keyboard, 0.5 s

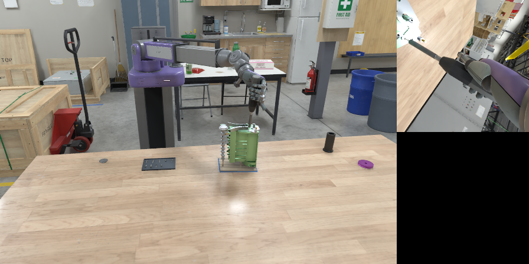R 191 329 977, -39 42 -82, 92 18 -34, 0, tips 66 96 79, 21 45 89, 5 36 83, -11 32 78, -27 40 74. Base. Camera 659, -1 42 91, 100 1 0

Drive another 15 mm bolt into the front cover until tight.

> f2 s2
